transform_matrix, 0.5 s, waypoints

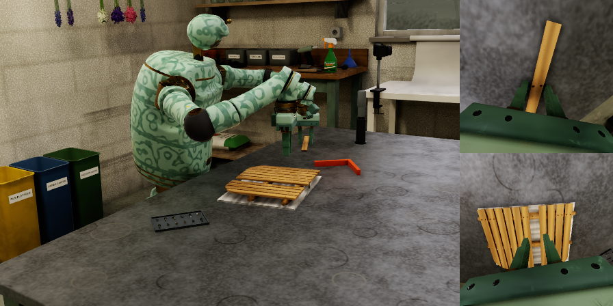R 516 -330 902, 0 0 -100, 0 -100 0, 28. L 505 286 772, 0 0 -100, -100 -6 0, 32. Base. Camera 737 -1828 1314, -25 93 -26, 97 25 -4
right matrix: 1.000 -0.003 0.000 0.516 -0.003 -1.000 0.004 -0.330 0.000 -0.004 -1.000 0.902; gripper: 0.028
left matrix: 0.058 -0.998 0.000 0.505 -0.998 -0.058 -0.002 0.286 0.002 0.000 -1.000 0.772; gripper: 0.032
base: 0.000 0.000 0.000

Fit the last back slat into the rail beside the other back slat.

right matrix: 1.000 -0.003 0.000 0.517 -0.003 -1.000 0.004 -0.330 0.000 -0.004 -1.000 0.902
left matrix: 0.058 -0.998 0.001 0.505 -0.998 -0.058 -0.003 0.287 0.003 -0.001 -1.000 0.774; gripper: 0.016
